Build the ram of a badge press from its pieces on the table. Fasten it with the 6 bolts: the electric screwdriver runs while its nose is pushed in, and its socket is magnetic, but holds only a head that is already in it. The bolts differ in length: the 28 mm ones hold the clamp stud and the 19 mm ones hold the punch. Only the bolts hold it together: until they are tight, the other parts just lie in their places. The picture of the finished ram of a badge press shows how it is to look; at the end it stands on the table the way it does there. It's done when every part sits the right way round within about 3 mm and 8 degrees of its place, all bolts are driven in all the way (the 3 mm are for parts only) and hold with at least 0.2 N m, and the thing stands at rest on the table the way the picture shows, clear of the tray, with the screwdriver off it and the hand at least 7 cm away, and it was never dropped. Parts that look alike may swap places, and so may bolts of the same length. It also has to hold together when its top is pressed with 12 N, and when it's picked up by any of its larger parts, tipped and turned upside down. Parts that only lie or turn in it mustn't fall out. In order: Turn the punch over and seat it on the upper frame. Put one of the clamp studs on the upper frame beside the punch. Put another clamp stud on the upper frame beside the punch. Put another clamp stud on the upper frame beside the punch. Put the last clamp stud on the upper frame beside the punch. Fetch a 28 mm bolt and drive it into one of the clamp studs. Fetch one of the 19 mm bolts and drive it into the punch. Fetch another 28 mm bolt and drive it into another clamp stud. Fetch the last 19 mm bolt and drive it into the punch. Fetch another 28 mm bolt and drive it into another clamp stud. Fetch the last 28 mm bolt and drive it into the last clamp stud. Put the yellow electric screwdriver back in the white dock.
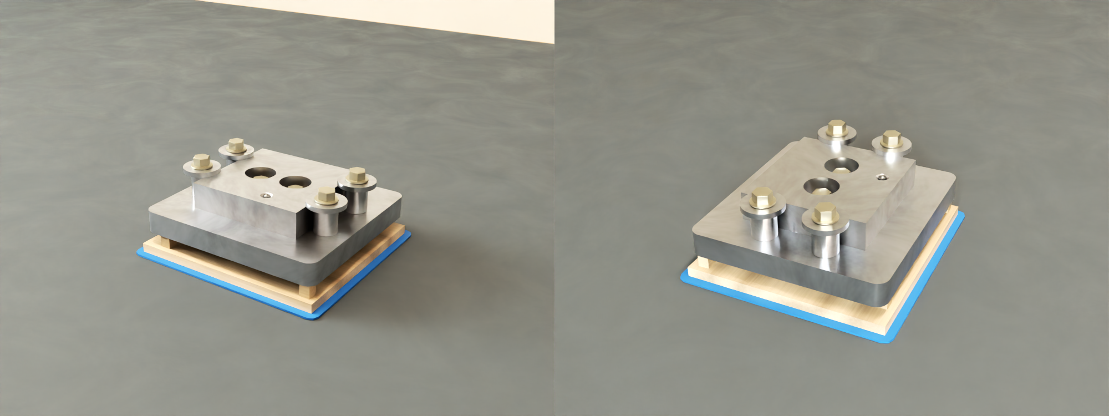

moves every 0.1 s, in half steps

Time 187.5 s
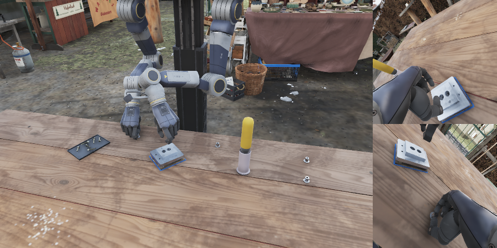C532 R440665487501600500490500400003t517533605i518558607m506543570r490541562l479539556e453613589 L475643449501600500448500585014t517473607i517432608m507456574r490460566l479461560e526615510

Rt501503499m500500497l500501498
Ri501497499m500500497r500500497l500501498
Rt501503499i501496499m500500497l500501498
Rt500502500r500501498l500501498
Rm500501498r500501498
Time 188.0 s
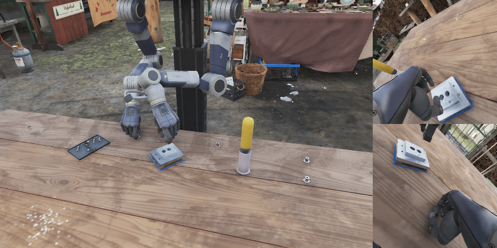C532 R440665487501600500490500400001t518534606i519557607m506543566r490541559l479541553e453613589 L475643449501600500448500585014t517473607i517432608m507456574r490460566l479461560e526615510

Rt499503499l500501499
Rm500501499r500501499
hold
hold
Rt501503499
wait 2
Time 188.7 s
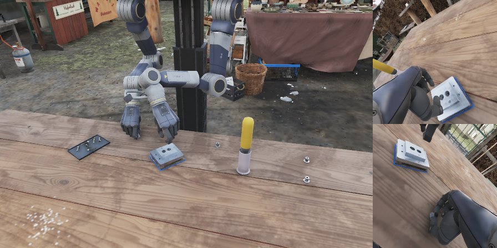C532 R440665487501600500490500400002t517534606i519557608m506545565r490542558l479541552e453613589 L475643449501600500448500585014t517473607i517432608m507456574r490460566l479461560e526615510

hold
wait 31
R502498502 L500498502500500502500
R502492502 L500496502503500506500
R502482502 L500494502508498513500
R502468502 L498490504513494523500
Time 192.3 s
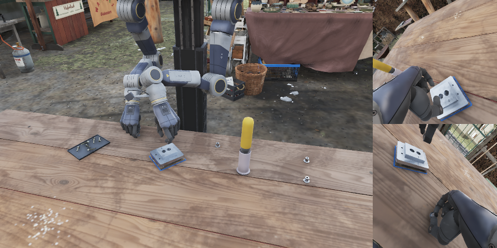C532 R440663487501600500490500400002t518534606i519557608m506545565r490542558l479541552e453613590 L475643449496600503448496585014t517473607i517432608m507456574r490460566l479461560e526615510

R502458500498498496500 L497486506516492532500
R503452494494498487500 L497484508519492538500
R505452487491498475500 L497484510521490542500
R506456481488498463500 L497484510521490544500
R509460477483496456500 L497486510521490544500
